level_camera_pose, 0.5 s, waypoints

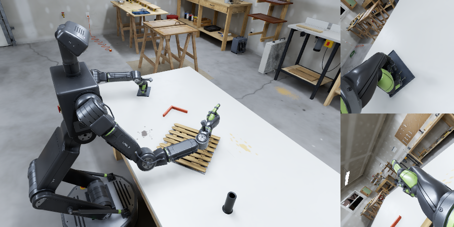R 239 720 1035, -24 -10 97, 96 -15 22, 0, tips 69 93 79, 22 38 70, 6 32 60, -12 29 57, -27 39 70. L -166 933 1546, 4 100 -1, -24 0 -97, 0, tips 17 -36 106, 18 -58 108, 6 -43 74, -10 -40 66, -21 -39 59. Base. Camera 942, 2 59 81, 100 -4 0
R560680509476490597596485522000t500500500i500500500m500500500r500500500l500500500 L458733637504600499476500403000t500500500i500500500m500500500r500500500l500500500 B500500500

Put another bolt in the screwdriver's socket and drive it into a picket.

R560681509476490597596486522000t496502500i500502496m500504496r500502496l500501498 L459733637504600499476500403000
